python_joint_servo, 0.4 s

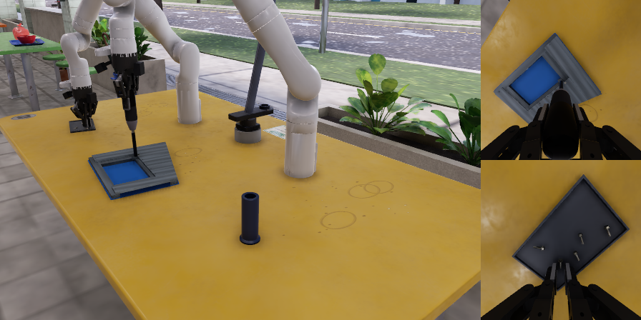R joints 1 43 37 114 -42 37 2, 435 -498 32, 0 -1 -100, -88 -48 0, 11. L joints 42 35 -7 76 5 68 -2, 427 -57 207, 0 0 -100, -74 -67 0, 37. Camera 914 1144 536, -56 -73 -39, -79 61 0
right.servo_j([0.022, 0.743, 0.645, 1.994, -0.729, 0.648, 0.036])
right.gripper.move(0.011)
left.servo_j([0.741, 0.615, -0.123, 1.335, 0.082, 1.194, -0.034])
left.gripper.move(0.037)

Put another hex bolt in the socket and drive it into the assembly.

right.servo_j([0.016, 0.751, 0.635, 1.997, -0.739, 0.636, 0.043])
left.servo_j([0.741, 0.620, -0.123, 1.346, 0.084, 1.181, -0.035])
left.gripper.move(0.000)
